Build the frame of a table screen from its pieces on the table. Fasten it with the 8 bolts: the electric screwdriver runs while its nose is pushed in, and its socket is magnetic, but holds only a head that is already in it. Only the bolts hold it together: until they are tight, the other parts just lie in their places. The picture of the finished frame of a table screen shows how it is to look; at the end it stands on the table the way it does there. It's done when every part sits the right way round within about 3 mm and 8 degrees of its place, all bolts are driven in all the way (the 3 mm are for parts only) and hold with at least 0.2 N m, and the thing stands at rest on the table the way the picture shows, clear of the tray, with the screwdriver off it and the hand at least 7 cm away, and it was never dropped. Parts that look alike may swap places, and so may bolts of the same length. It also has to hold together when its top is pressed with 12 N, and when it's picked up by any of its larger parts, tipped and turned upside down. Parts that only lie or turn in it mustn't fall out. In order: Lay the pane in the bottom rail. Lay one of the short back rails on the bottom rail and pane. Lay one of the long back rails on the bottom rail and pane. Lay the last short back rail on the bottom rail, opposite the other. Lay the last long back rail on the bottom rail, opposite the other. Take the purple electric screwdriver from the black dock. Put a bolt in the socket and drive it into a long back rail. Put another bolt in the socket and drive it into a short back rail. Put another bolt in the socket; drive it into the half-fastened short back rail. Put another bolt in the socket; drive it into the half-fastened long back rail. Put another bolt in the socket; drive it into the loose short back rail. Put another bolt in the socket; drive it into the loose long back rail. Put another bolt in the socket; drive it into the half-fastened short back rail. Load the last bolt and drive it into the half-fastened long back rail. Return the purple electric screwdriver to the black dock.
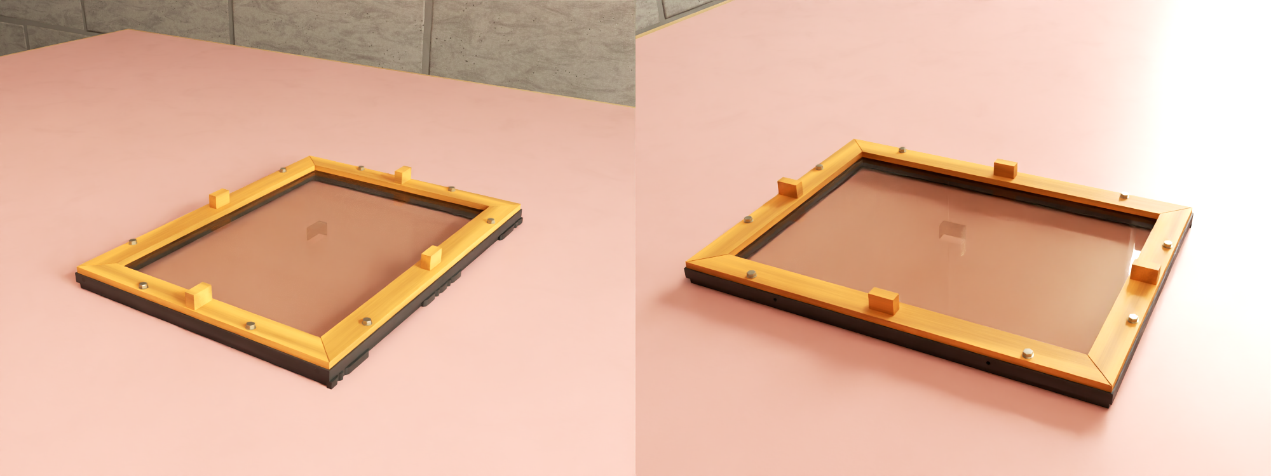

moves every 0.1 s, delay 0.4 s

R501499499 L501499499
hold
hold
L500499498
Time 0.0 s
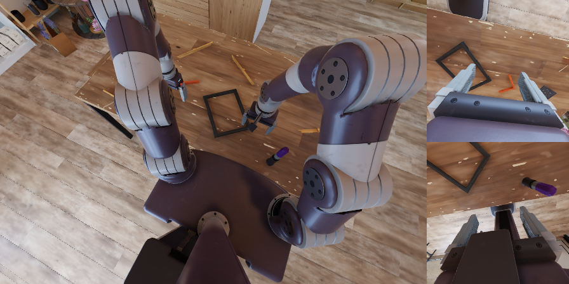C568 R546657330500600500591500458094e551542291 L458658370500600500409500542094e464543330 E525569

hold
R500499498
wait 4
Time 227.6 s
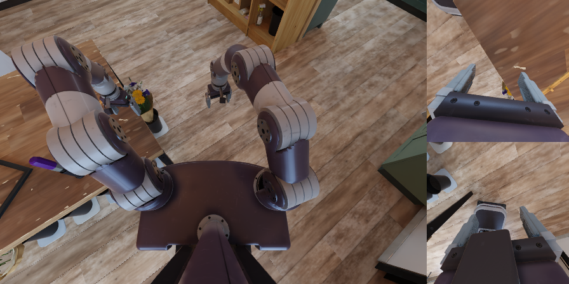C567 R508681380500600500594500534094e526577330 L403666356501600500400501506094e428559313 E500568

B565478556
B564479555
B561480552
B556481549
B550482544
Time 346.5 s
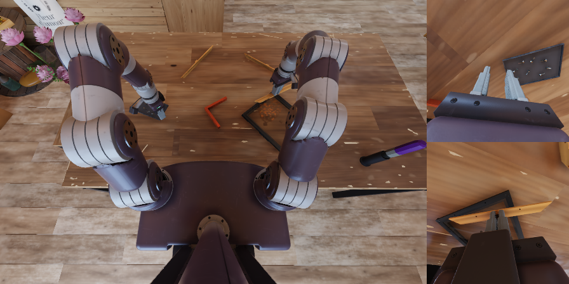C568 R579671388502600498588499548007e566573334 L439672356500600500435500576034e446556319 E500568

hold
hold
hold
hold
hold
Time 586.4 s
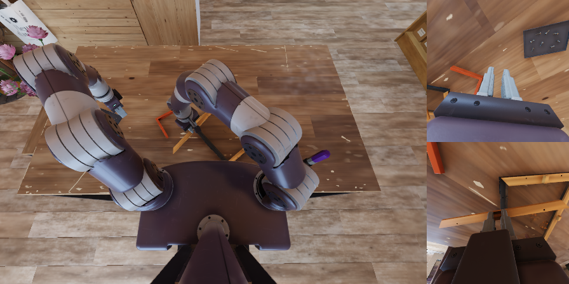C568 R478683343512599503570489571017e501572313 L395670356501600500428501569020e423564314 E500568

R514497490502531502500
R513499491501531502500
R514501492501531502500
R513504492502531502500
R514507491502531502500
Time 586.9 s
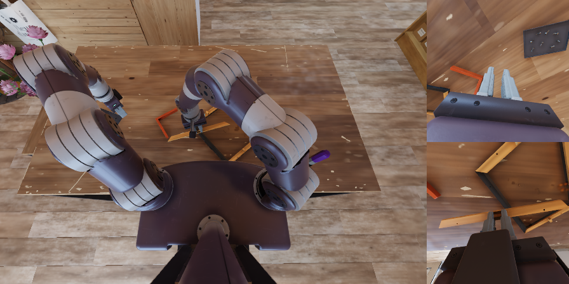C568 R485679338509600500598491520017e506564311 L395670356501600500428501569020e423564314 E500568

R514508491502531502500
R514511492502531502500
R513514493502528502500
R511517494501525502500
R508517495501518502500
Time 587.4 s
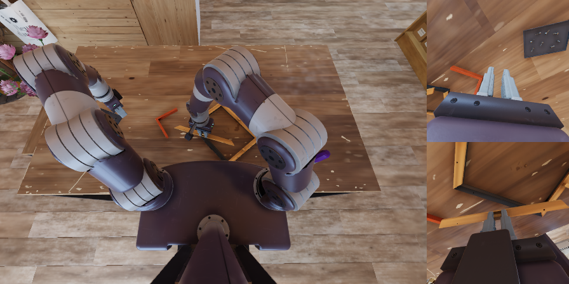C568 R491681334504600499593496462017e510562310 L395670356501600500428501569020e423564314 E500568

R505516497501512501500
R503512497501506500500
R502508498
R501504499
hold
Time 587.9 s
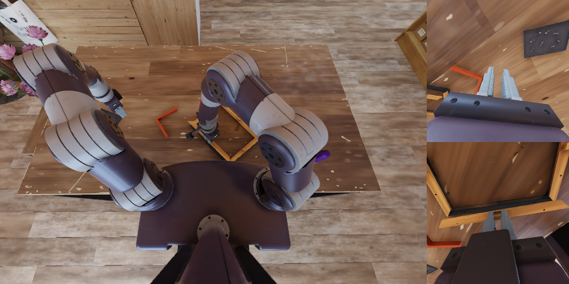C568 R497690332501600500567499426017e512566312 L395670356501600500428500569020e423564314 E500568

R501499499500500501500
hold
hold
hold
hold
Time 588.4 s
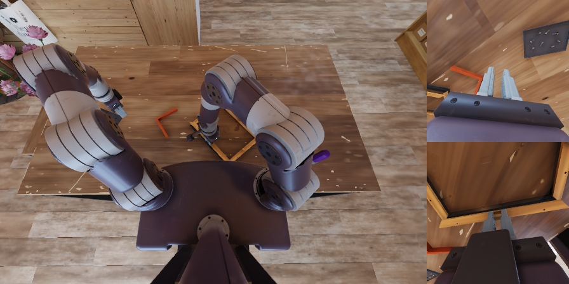C568 R497693331501600500565500424017e511570314 L395670356501600500428500569020e423564314 E500568

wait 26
R500502499
R500505499
R499508499
R499510499
R500509499500499500500
R500506500
R501503500
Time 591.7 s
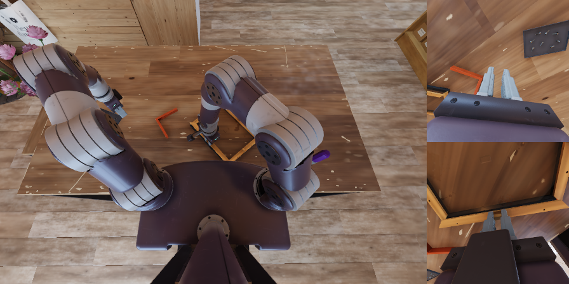C568 R497694331500600500565500424017e511571314 L395670356501600500428500569020e423564314 E500568

R501501500
R501500500
R501501500
R501501499
R501502499
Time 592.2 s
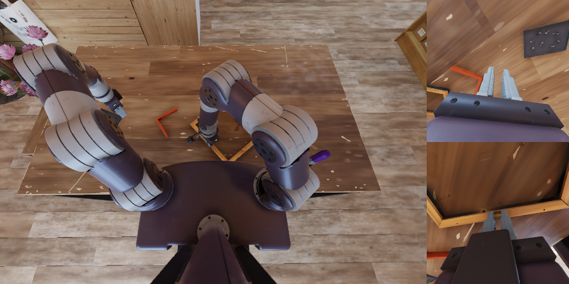C568 R496699331500600500565500424017e509574315 L395670356501600500428500569020e423564314 E500568

hold
R500502499
R500502499
hold
hold
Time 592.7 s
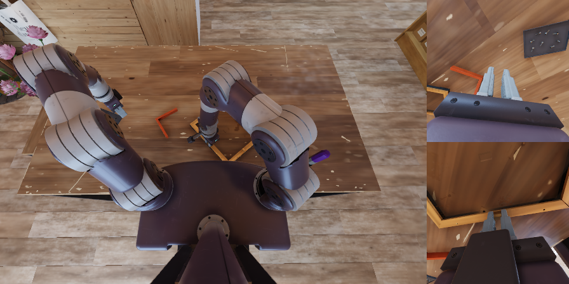C568 R497699332500600500565500424017e509575316 L395670356501600500428500569020e423564314 E500568

hold
hold
hold
R500502499
hold
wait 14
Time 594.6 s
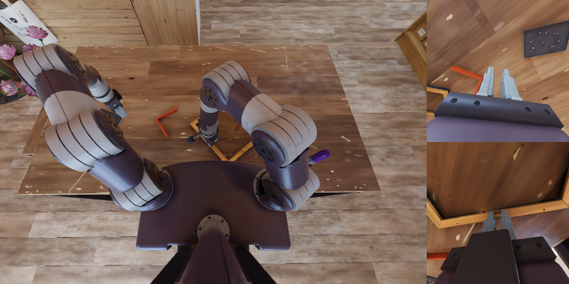C568 R497699332501600500565500424017e509575316 L395670356501600500428500569020e422564314 E500568

R500502499500500500500
hold
hold
hold
hold
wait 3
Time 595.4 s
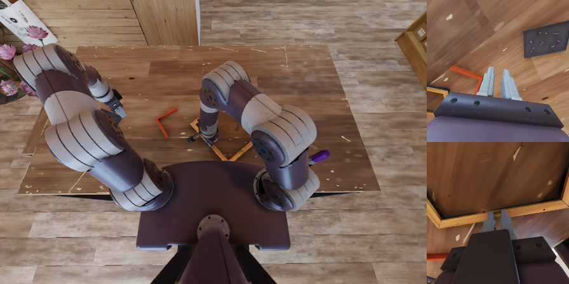C568 R497700332501600500565500424017e509575316 L395670356501600500428500569020e422564314 E500568

hold
hold
hold
hold
hold
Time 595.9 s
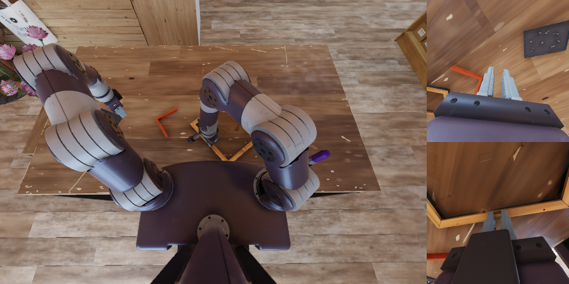C568 R497700332501600500565500424017e509575316 L395670356501600500428500569020e422564314 E500568

hold
hold
hold
hold
hold
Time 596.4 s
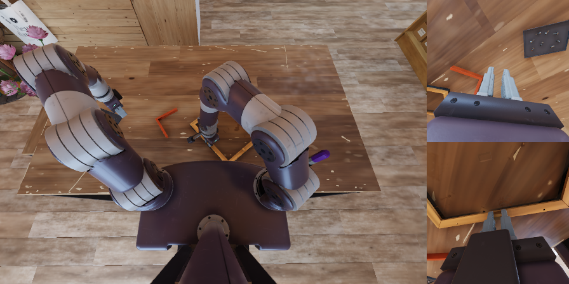C568 R497700332501600500565500424017e509575316 L395670356501600500428500569020e422564314 E500568

hold
hold
hold
hold
hold
